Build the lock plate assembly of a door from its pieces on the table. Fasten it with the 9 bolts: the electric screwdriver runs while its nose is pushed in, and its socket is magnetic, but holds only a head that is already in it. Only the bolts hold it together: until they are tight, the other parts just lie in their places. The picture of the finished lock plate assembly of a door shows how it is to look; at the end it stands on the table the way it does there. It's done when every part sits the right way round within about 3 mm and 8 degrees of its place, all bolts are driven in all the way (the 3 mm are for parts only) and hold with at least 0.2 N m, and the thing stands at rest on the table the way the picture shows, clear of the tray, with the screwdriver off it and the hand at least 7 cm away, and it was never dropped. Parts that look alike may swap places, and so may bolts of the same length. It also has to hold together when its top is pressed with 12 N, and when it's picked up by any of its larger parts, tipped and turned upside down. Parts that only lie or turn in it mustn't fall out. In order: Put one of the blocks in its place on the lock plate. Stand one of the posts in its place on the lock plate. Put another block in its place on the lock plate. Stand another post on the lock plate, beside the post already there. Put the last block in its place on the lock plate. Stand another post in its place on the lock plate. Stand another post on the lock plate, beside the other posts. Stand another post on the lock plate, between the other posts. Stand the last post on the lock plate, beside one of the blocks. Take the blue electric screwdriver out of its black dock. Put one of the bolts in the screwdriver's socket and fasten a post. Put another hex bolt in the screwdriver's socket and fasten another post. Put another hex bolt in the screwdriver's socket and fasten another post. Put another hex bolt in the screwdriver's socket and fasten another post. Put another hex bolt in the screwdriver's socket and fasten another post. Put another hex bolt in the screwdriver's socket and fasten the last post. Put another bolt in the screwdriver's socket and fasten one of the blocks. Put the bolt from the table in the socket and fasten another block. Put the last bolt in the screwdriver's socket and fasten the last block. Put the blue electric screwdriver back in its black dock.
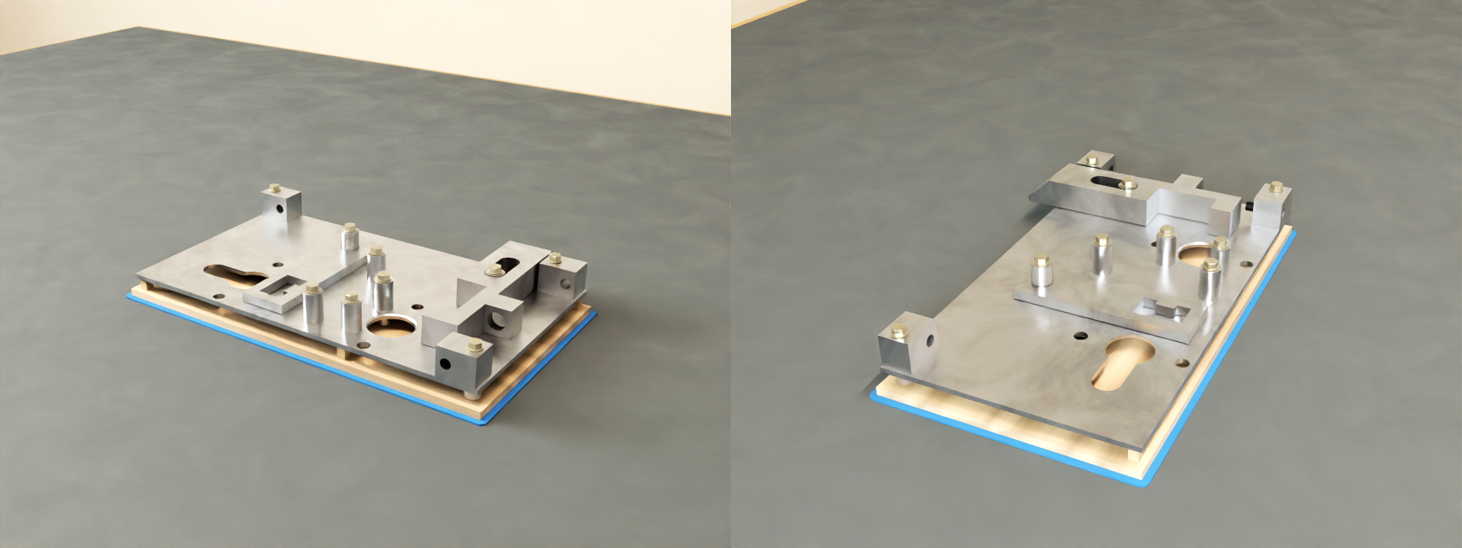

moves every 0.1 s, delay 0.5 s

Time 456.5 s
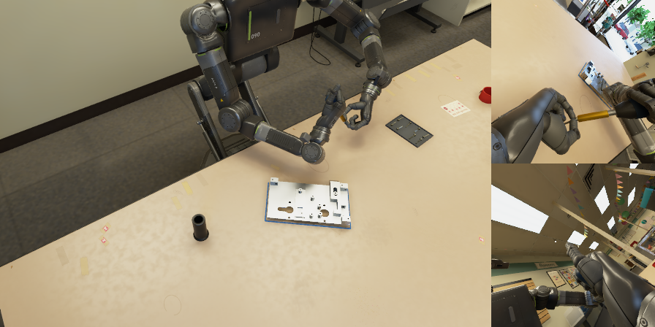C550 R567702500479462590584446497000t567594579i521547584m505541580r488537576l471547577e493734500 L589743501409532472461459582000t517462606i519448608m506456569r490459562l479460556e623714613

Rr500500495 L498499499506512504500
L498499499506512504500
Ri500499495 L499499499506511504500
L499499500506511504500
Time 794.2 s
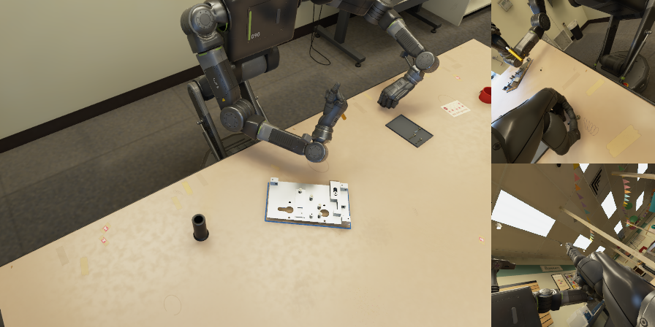C550 R568700500476460588580440494000t567594579i521538575m505533571r489528566l472540574e495733499 L644764545500600500593500536000t518463606i519449608m506457568r490459560l479460555e630702615

L499490500m500500501
L498489500
L499488500
L499490501
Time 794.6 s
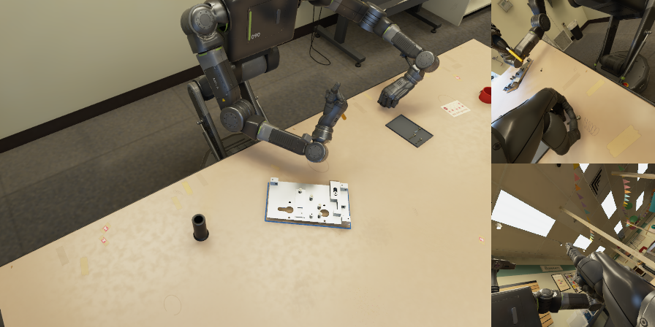C550 R568700500476460588580440494000t567594579i521538575m505533571r489528566l472540574e495733499 L644764546500600500593500537000t518462606i519449608m506457568r490459560l479460555e627708615

hold
L499497500
L499498500
hold
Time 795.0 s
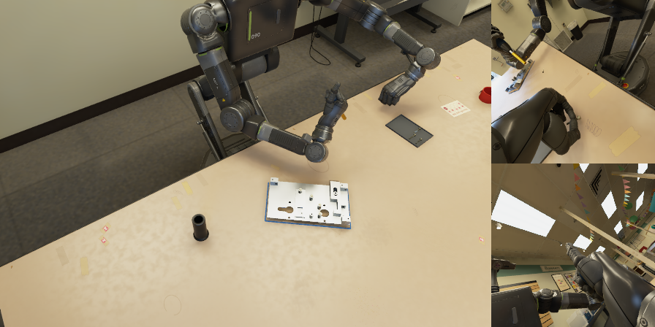C550 R568700500476460588580440494000t567594579i521538575m505533571r489528566l472540574e495733499 L644760546501600500593499537000t518462606i519449609m506457569r490459561l478460556e628706616

hold
hold
hold
hold
hold
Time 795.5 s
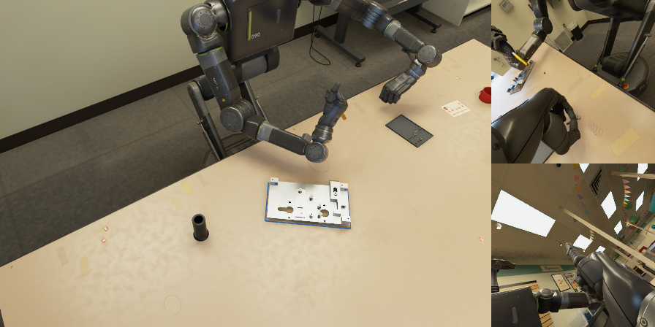C550 R568700500476460588580440494000t567594579i521538575m505533571r489528566l472540574e495733499 L644759546500600500593500537000t518462606i519449609m506457569r490459561l478460556e628706616

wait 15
L496498498501499500500
L491495493504497500500
L485492487507495501500
L479489481510492502500
L475489478512490503500
L473490476513488504500
L474491477514488504500
L476492479514487505500
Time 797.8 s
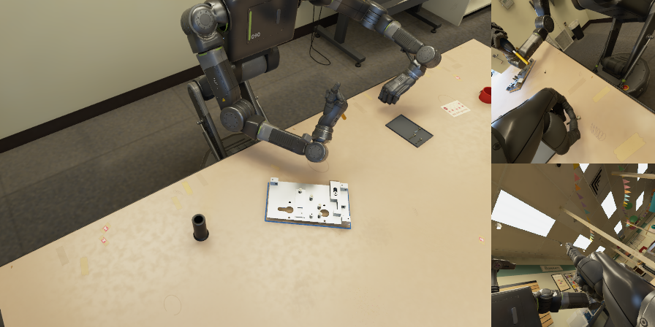C550 R568700500476460588580440494000t567594579i521538575m505533571r489528566l472540574e495733499 L641757543500600506592498540000t518462606i519449609m506457569r490459561l478460556e628706614

L478493481513487505500
L479495483513487506500
L480496484513487507500
L482496484512487507500
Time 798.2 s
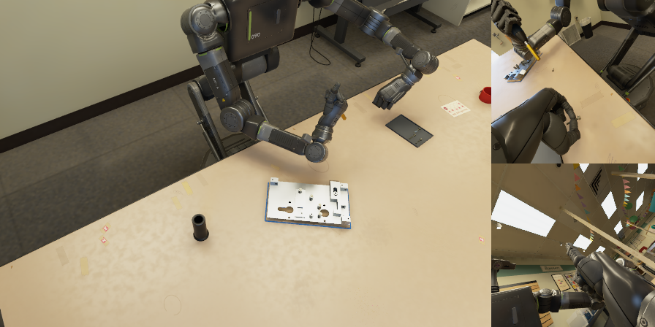C550 R568700500476460588580440494000t567594579i521538575m505533571r489528566l472540574e495733499 L630753534492597524584494554000t518462606i519449609m506457569r490459561l478460556e628709604

L483496485512487507500
L483497486512487508500
L484497487511487508500
L485497488510486509500
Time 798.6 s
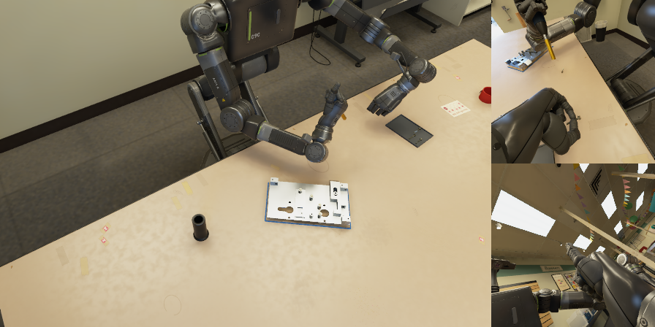C550 R568700500476460588580440494000t567594579i521538575m505533571r489528566l472540574e495733499 L621751527478589539573489567000t518462606i519449609m506457569r490459561l478460556e627712595

L486497489510486509500
L487498490510486510500
L487497490510486510500
L487498490509486510500
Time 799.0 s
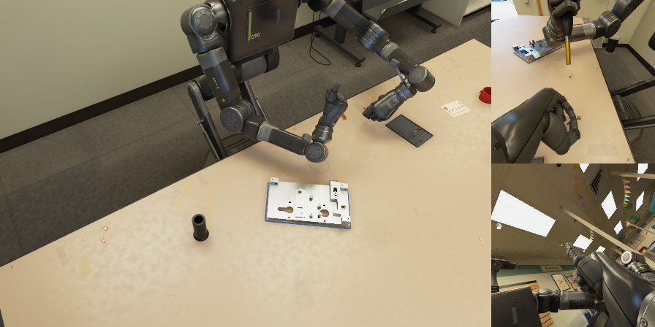C550 R568700500476460588580440494000t567594579i521538575m505533571r489528566l472540574e495733499 L615750522462579548563484576000t518462606i519449609m506457569r490459561l478460556e625713589

L488498490508486510500
L488499491508486510500
L488499491508486511500
L488499491507486511500
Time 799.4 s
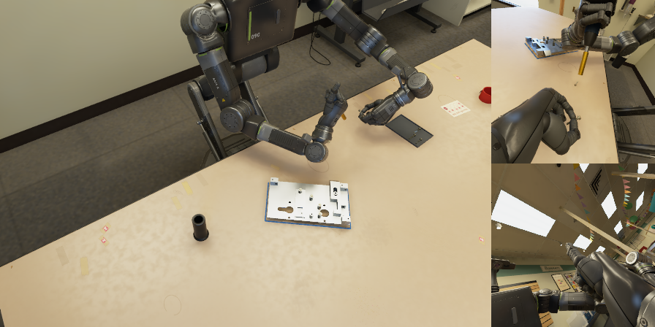C550 R568700500476460588580440494000t567594579i521538575m505533571r489528566l472540574e495733499 L608749517440563549547479586000t518462606i519449609m506457569r490459561l478460556e622717586

L489499492506485511500
L490499493506485512500e494507510
L491499494506486512500
L492499494505486512500
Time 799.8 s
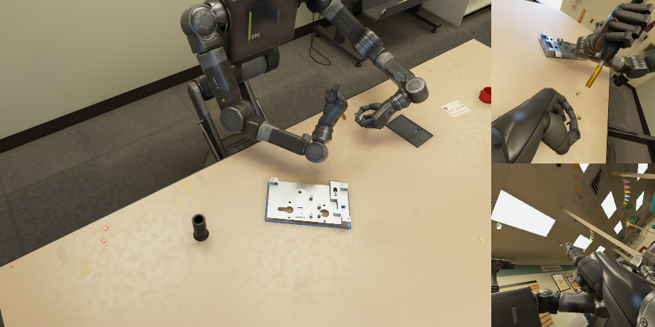C550 R568700500476460588580440494000t567594579i521538575m505533571r489528566l472540574e495733499 L603748512422547541532474591000t518462606i519449609m506457569r490459561l478460556e620720586

L491500494505485512500
L491499495504485512500
L491499496503486511500
L493498497503488509500
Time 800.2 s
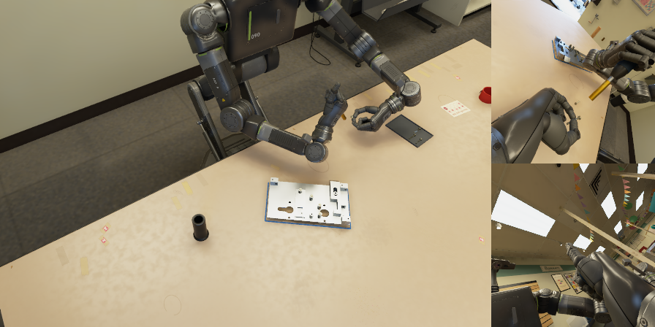C550 R568700500476460588580440494000t567594579i521538575m505533571r489528566l472540574e495733499 L599748509409531528519471594000t518462606i519449609m506457569r490459561l478460556e618723589

L493496497502492506500
L491493496501496503500
L491492497
hold
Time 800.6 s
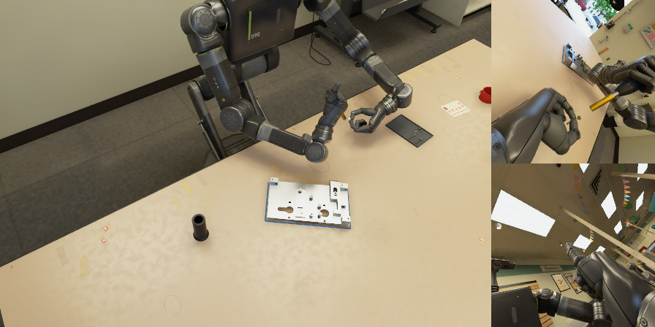C550 R568700500476460588580440494000t567594579i521538575m505533571r489528566l472540574e495733499 L595747506401512508503466594000t518462606i519449609m506457569r490459561l478460556e612728597

L498498500
hold
hold
hold
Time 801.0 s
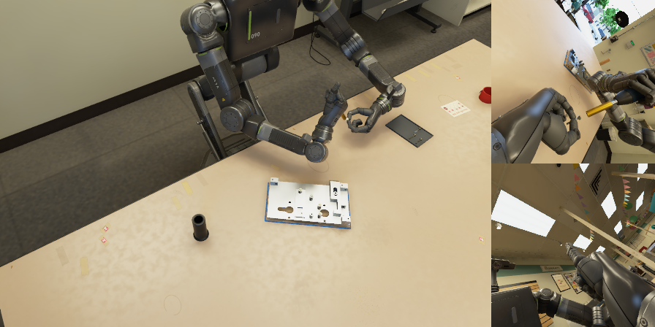C550 R568700500476460588580440494000t567594579i521538575m505533571r489528566l472540574e495733499 L592745504400506500498464593000t518462606i519449609m506457569r490459561l478460556e610730599

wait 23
L498498500
L497497499
L497496498
L497496498501499499500
L497496498
hold
L499497500
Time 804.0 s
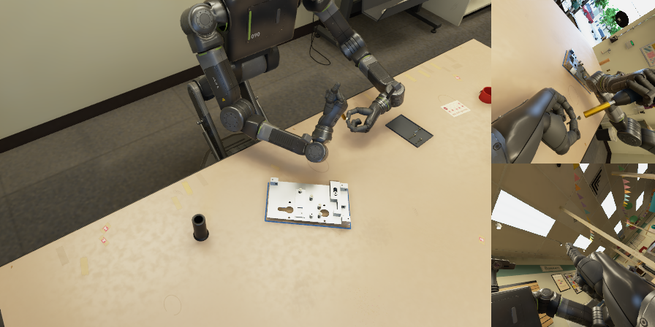C550 R568700500476460588580440494000t567594579i521538575m505533571r489528566l472540574e495733499 L592744504400506500498464593000t518462606i519449609m506457569r490459561l478460556e610730599

hold
L498498500
L497499500
L497499500
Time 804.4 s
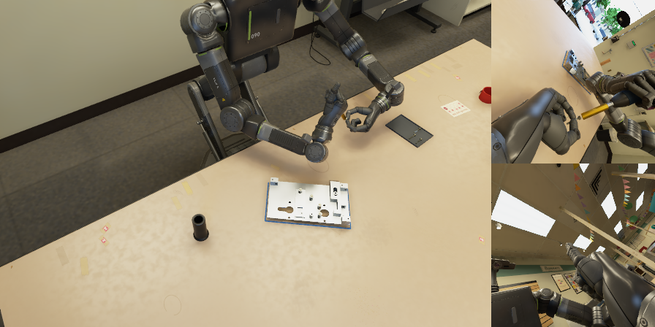C550 R568700500476460588580440494000t567594579i521538575m505533571r489528566l472540574e495733499 L591743503400506500497463593000t518462606i519449609m506457569r490459561l478460556e611729599

L497499500
L496499500
hold
L496498500
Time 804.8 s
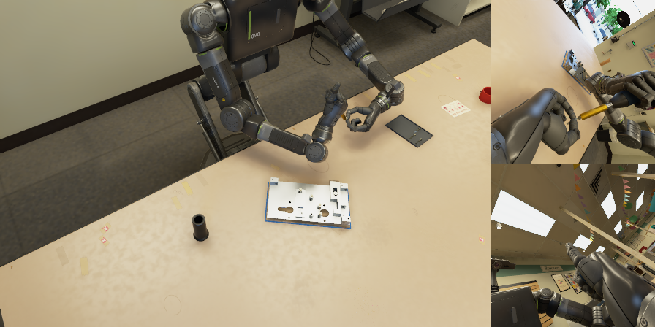C550 R568700500476460588580440494000t567594579i521538575m505533571r489528566l472540574e495733499 L591743503400506499497463593000t518462606i519449609m506457569r490459561l478460556e611729599

hold
L497498500500501498500
L498498500500502495500
L499497500500503493500
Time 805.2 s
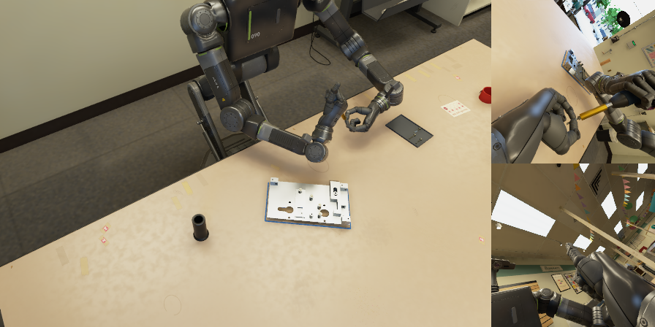C550 R568700500476460588580440494000t567594579i521538575m505533571r489528566l472540574e495733499 L590743503400506500497463593000t517462606i519449609m506457569r490459561l478460556e610730599

L500497500500504492500
L500496500500503492500
L500496500500503492500t501499499
R499498500499500498500 L500497499500502494500
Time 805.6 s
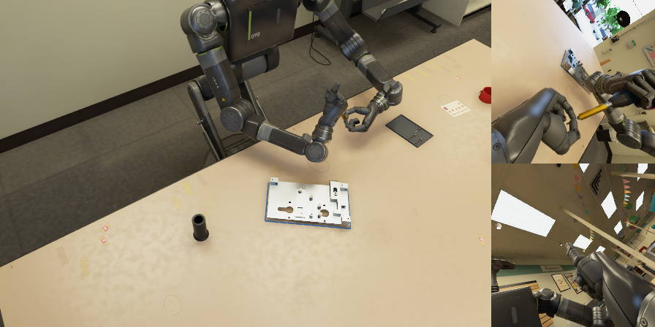C550 R568700500476460588580440494000t567594579i521538575m505533571r489528566l472540574e495733499 L589743502400508500497463593000t517462606i519449609m506457569r490459561l478460556e611729599

L499497499500502497500
L499498500502504500500
L498499500504508502500
L498499499506510504500
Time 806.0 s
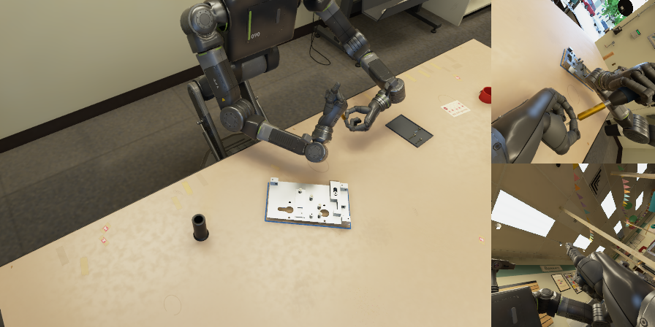C550 R568700500476459588580440494000t567594579i521538575m505533571r489528566l472540574e495733499 L590743502402519505498464593000t517462606i519449609m506457569r490459561l478460556e614727598

L498499499506511505500
L498499500506511505500
L498499500505511504500
L498499500505511504500
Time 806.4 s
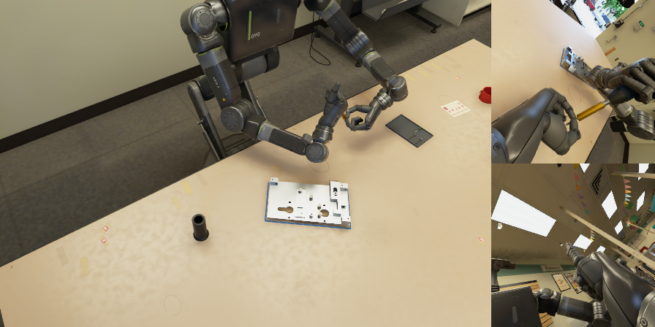C550 R568700500476460588580440494000t567594579i521538575m505533571r489528566l472540574e495732499 L590742502403522511501462592000t518463606i519449608m506457569r490459561l478460556e615726594

L498499500506511504500
L498499500504507503500
hold
hold
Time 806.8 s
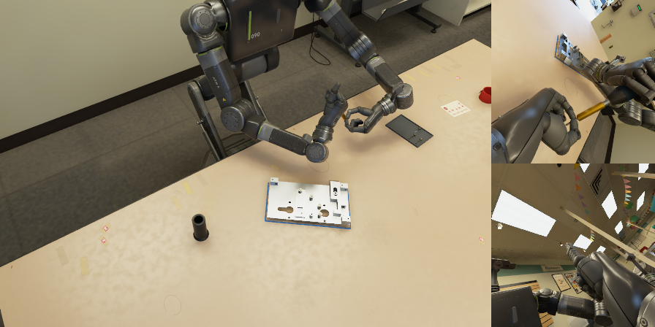C550 R568700500476460588580440494000t567594579i521538575m505533571r489528566l472540574e495732499 L590742502405513527519455587000t518463606i519449608m506457569r490459561l478460556e615724584

hold
hold
hold
hold
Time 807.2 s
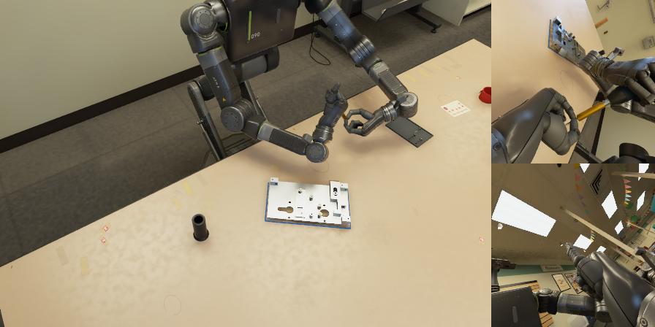C550 R568700500476460588580440494000t567594579i521538575m505533571r489528566l472540574e495733499 L590742503408506539532451581000t518463606i519449608m506457569r490459561l478460556e615722577

hold
hold
hold
hold
hold
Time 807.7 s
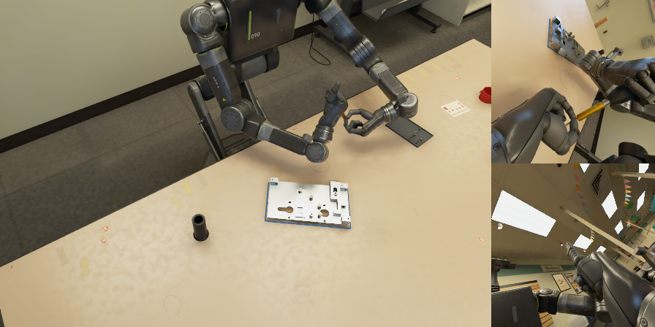C550 R568700500476460588580440494000t567594579i521538575m505533571r489528566l472540574e495733499 L590742503408506539531451581000t518463606i519449608m506457569r490459561l478460556e615722577

hold
hold
hold
hold
Lt499498499
hold
Lt499498500
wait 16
Li501502498
hold
Lt500499499
hold
hold
hold
L498499500
Lt500499500i500501499
Lt500500501i500500501
Lt500501500i500499500
Lt500502500i500498500
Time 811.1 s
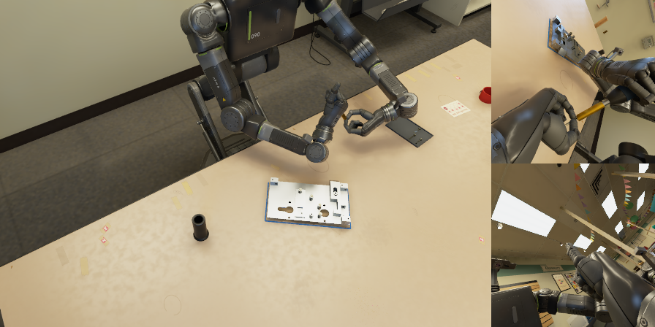C550 R568700500476460588580440494000t567594579i521538575m505533571r489528566l472540574e495732499 L590742503408506539531451581000t517462606i520449608m506457569r490459561l478460556e615722577

Lt500503500i500497500
Rr499502495 Lt500504500i500497500
Ri501500495 Lt500506500i499492500m500500502r500500502l500500501
Lt500503500m500500503l500501502
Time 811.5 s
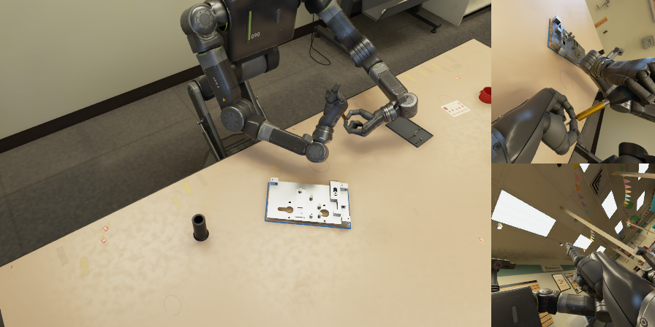C550 R568700500476460588580440494000t567594579i521538575m505533571r489528566l472540574e495733499 L590742503408506539531451581000t517463607i520448608m506457569r490459561l478460556e615722577

Lt500501500m500500504r500500502l501501503
Lt500499500i499498500r500500502
L500499500m500500502
Ri500500495 L503500499r500500502l500500501
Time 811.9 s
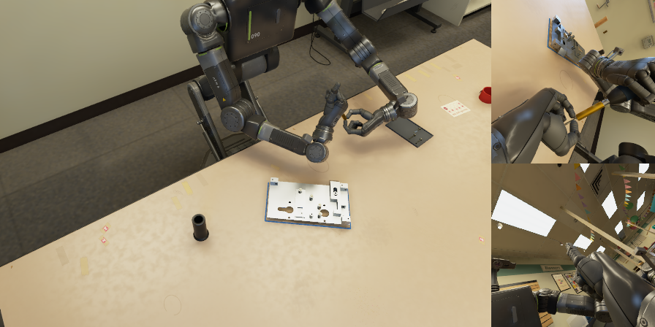C550 R568700500476460588579440494000t567594579i521537575m505533571r489528566l472540574e495732499 L590742503408506539531451581002t517467606i520444608m506457570r490459562l478460556e615722577

L507501498r500501501
L511502497r500501501
R497498497500501500500 L509502497
R494497491499502501500 L504500499
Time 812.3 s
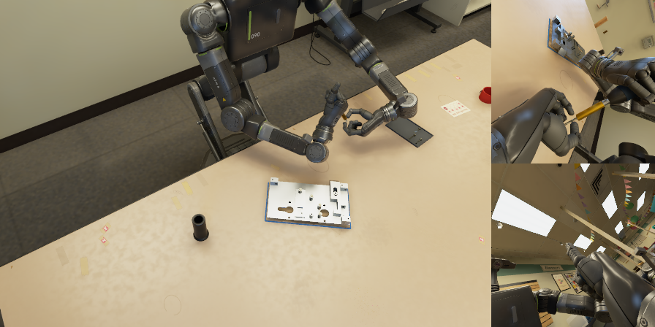C550 R568700500476460588579439494000t567594579i522537575m505533571r489528566l472540574e495732499 L590742503408506539531451581005t517468606i518438608m506457573r490459565l479461559e615722577

R491497483499504502500
R488496476498506502500
R486495469498508503500 L496497496499499498500
R485493463497509504500 L491495488497497495500
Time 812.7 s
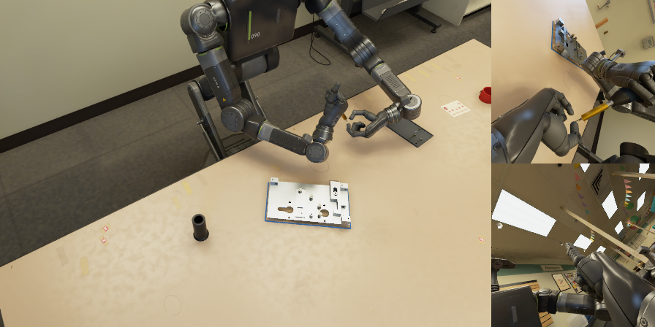C550 R568700499476460588580440494000t567594579i522537575m505533571r489528566l472540574e495732499 L594743501408506539531451581005t517468606i518438608m506457574r490460566l479461559e615720574

R484492458497511505500 L486494481496494492500
R485493453497514506500e478491477 L483494476495491489500
R486494454497515507500 L484495476494490487500
R489494457497516508500e483494486 L486495477495489486500
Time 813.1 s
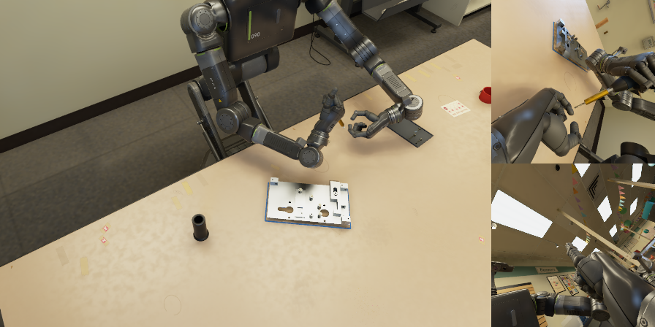C550 R564699490485461591581443488000t567594579i522537575m505533571r489528566l472540574e490732495 L594743501408507539530451582005t517468606i518438608m506457574r490460566l479461559e615720574

R492494461497516508500 L487495479495489485500
R494495463498516508500 L487495481496489485500e504497505
R496496465498516509500 L488496483498489485500
R499496466498516509500 L489497484499488485500
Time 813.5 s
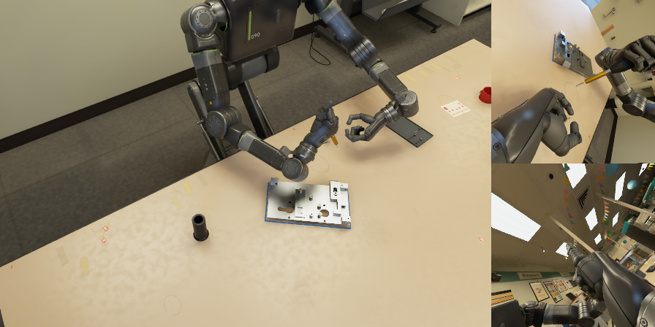C550 R559697471506464593583450475000t567594579i522537575m505533571r489528566l472540574e481729486 L588742491407524528514454587005t517468606i518438608m506457574r490460566l479461559e615721575

R501496468498516509500i500500495 L489498484499489485500
R502496468499516509500 L489498485500489485500
R503498469500516509500 L488498485501489485500
R504500469500516510500 L488498485502488485500
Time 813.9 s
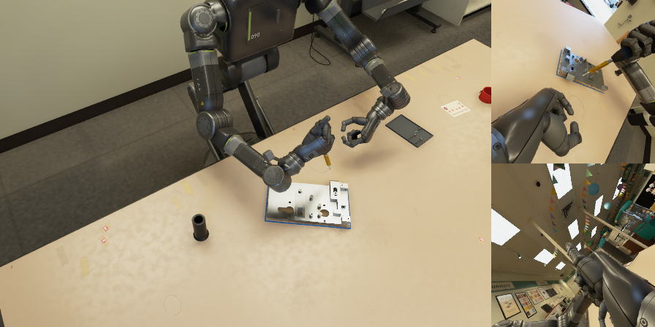C550 R558696454532469590581459457000t567594579i522537575m505533571r489528566l472540574e475726481 L583741482411545512490458590005t517468606i518438608m506457574r490460566l479461559e616720576

R505501469500515510500 L488498484503488486500
R507502470501515510500 L489499484504489486500
R508506473501515509500 L488500482505489486500
R507509478501513508500 L487501481506488487500
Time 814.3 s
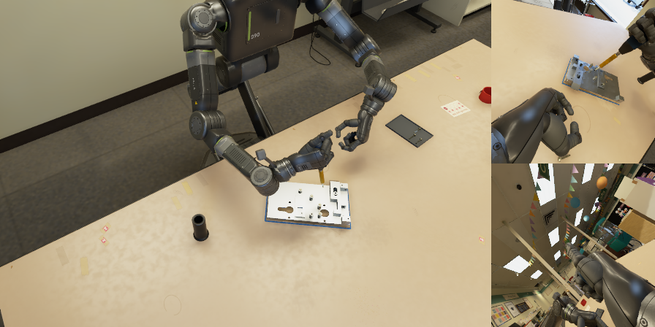C550 R559695439555476580574469440000t567594579i521537575m505533571r489528565l472540574e470724478 L579742475422563498467462586005t517468606i518438608m506457574r490460566l479461559e617719574

R506511486501509506500 L484503479506488487500
R503511495 L483505476507488487500
R502509501 L483506474506490490500
R500504502499501501500 L484507474505493493500
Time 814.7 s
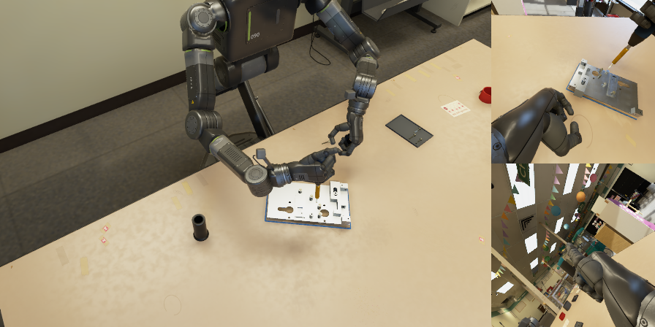C550 R562697427572483567564479426000t567594579i521537575m505533571r489528565l472540574e469722476 L575742468436576491449466579005t517468606i518438608m506457574r490460566l479461559e615718567

L486507478503496496500
R500498502 L488506484501498498500
L493503491500499499500
L497501497
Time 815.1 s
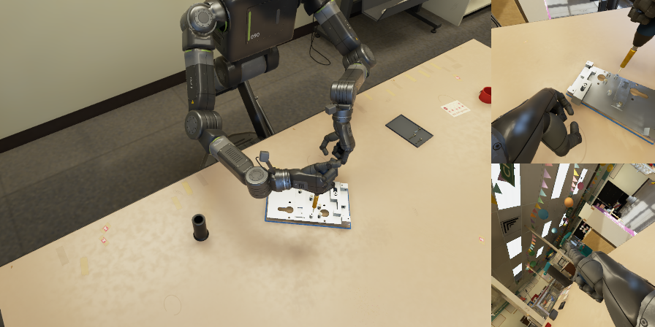C550 R565703421579487559557484420000t567594579i521537575m505533571r489528565l472540574e468721476 L569744458452587489430470565005t517468606i518438608m506457574r490460566l479461559e606715553

L500499500
hold
R500498502500500501500
hold
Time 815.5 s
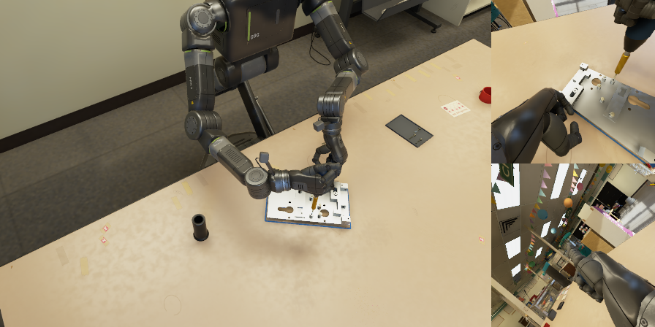C550 R564703421580487559556484419000t567594579i521537575m505533571r489528565l472540574e468722476 L564748449458590491425471560005t517468606i518438608m506457574r490460566l479461559e597712541

R500498501
hold
hold
hold
hold
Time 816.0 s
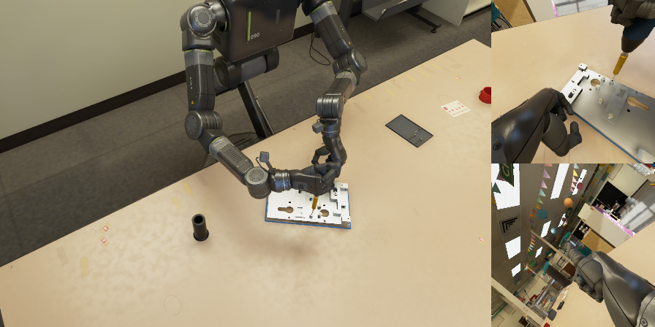C550 R565703421580487559557484419000t567594579i521537575m505533571r489528565l472540574e468722476 L563748448458590491425471560005t517468606i518438608m506457574r490460566l479461559e595712540

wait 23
R500499502
R500501502
R500502502
R500501502
R500501502
R500501502
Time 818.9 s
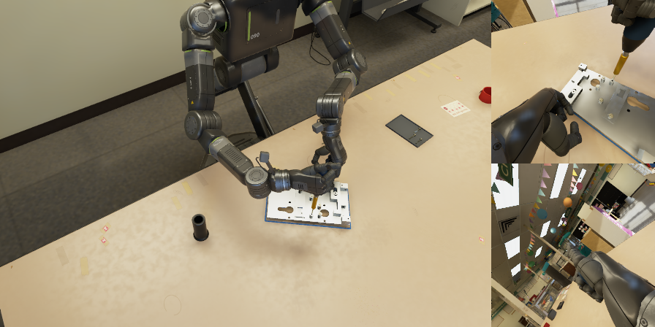C550 R565703421580487558557484419000t567594579i521537575m505533571r489528565l472540574e468722476 L563748448458590490425471560005t517468606i518438608m506457574r490460566l479461559e595712540

R500501502
R500500502
R500500501
hold
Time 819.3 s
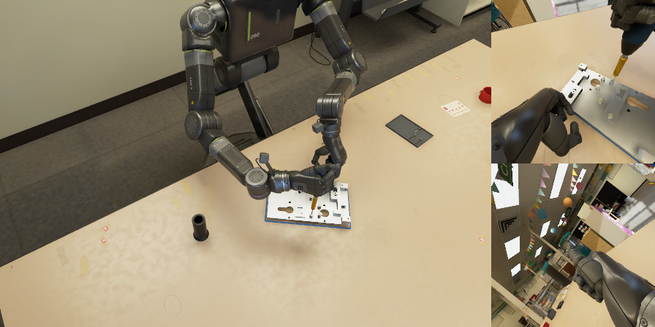C550 R564705421580487559557484419000t567594579i521537575m505533571r489528565l472540574e468722477 L563748448458590490425471560005t517468606i518438608m506457574r490460566l479461559e595712540

hold
hold
hold
hold
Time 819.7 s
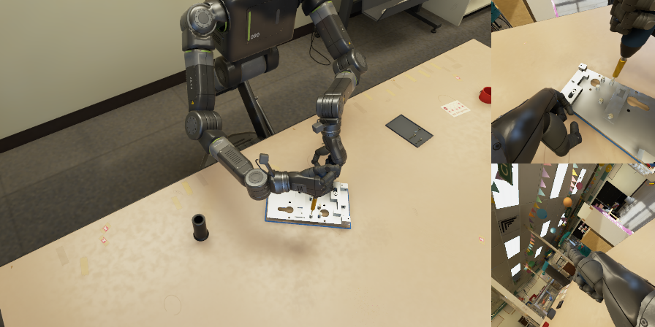C550 R564706421580487559557484419000t567594579i521537575m505533571r489528565l472540574e468723477 L563748448458590490425471560005t517468606i518438608m506457574r490460566l479461559e595712540

hold
R500498502
hold
hold
Rr500502495
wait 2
Rm500502493
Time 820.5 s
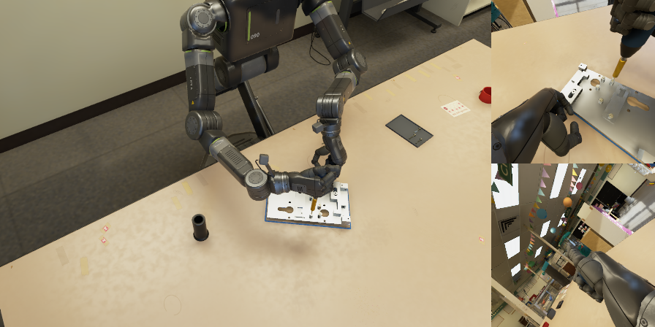C550 R564706421580487559557484419000t567594579i521537575m505533571r489528565l472540574e468723477 L563748448458590490425471560005t517468606i518438608m506457574r490460566l479461559e595712540

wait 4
Ri500500495
hold
hold
hold
Rr500502495
hold
R500501502
R500504502
R501506501
R501504501
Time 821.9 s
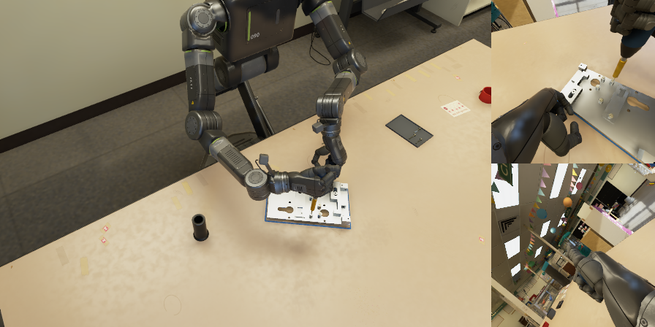C550 R564706421580487559557484419000t567594579i521537575m505533571r489528565l472540574e468723477 L563748448458590490425471560005t517468606i518438608m506457574r490460566l479461559e595712540

R501502502
R500502502
R500502502
R500501502
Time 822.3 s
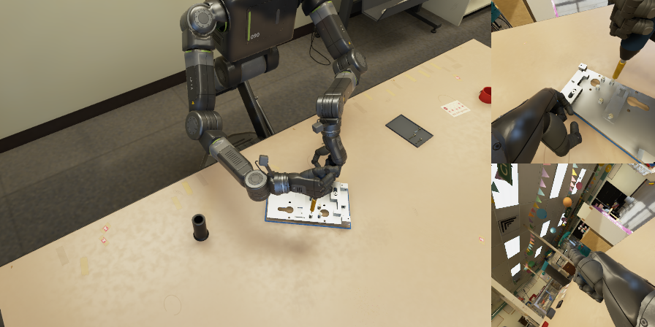C550 R564708421580487558557484419000t567594579i521537575m505533571r489528565l472540574e469723478 L563748448458590490425471560005t517468606i518438608m506457574r490460566l479461559e595712540

R500500502
R500500502
hold
R501499502
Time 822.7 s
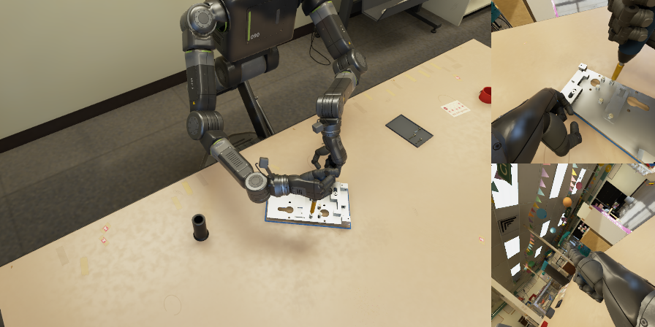C550 R564710421580487558557484419000t567594579i521537575m505533571r489528565l472540574e470723478 L563748448458590490425471560005t517468606i518438608m506457574r490460566l479461559e595712540

hold
R500499501
hold
hold
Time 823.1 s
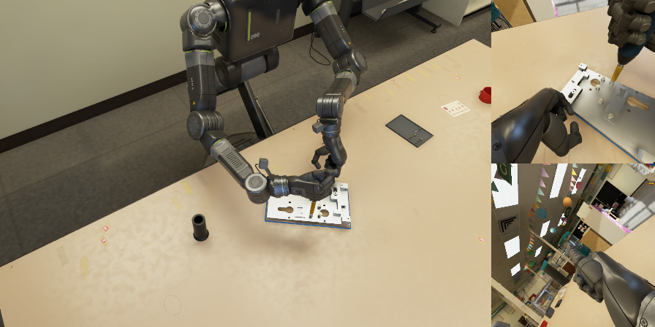C550 R564711421580487559557484419000t567594579i521537575m505533571r489528565l472540574e470724478 L563748448458590490425471560005t517468606i518438608m506457574r490460566l479461559e595712540

hold
hold
hold
hold
hold
